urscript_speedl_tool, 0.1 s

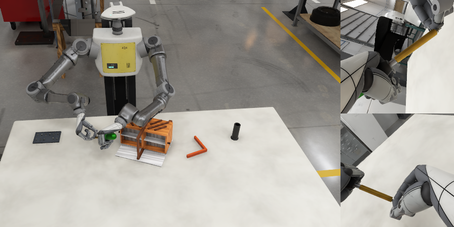R -342 1176 1325, 82 50 -26, -49 40 -77, 0, tips 19 46 122, 19 57 123, 7 47 75, -11 45 67. L -271 1153 1199, -4 73 -68, 87 36 34, 0, tips 22 -64 115, 22 -41 73, 6 -40 74, -9 -36 68. Base. Camera 1333, 3 60 80, 100 -5 0

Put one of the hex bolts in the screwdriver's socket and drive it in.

speedl(in_tool([-0.004, 0.007, 0.002, -0.15, -0.01, -0.03]), a=5) # right
rq_move(255) # right
set_thumb([0.000, 0.000, 0.000]) # right
set_index([0.000, 0.000, 0.000]) # right
set_middle([0.000, 0.000, 0.000]) # right
set_ring([0.000, 0.000, 0.000]) # right
speedl(in_tool([0.000, 0.000, 0.000, 0.00, 0.00, 0.00]), a=5) # left
rq_move(255) # left
set_thumb([0.000, 0.000, 0.000]) # left
set_index([0.000, 0.000, 0.000]) # left
set_middle([0.000, 0.000, 0.000]) # left
set_ring([0.000, 0.000, 0.000]) # left
set_base([0.000, 0.000, 0.00])
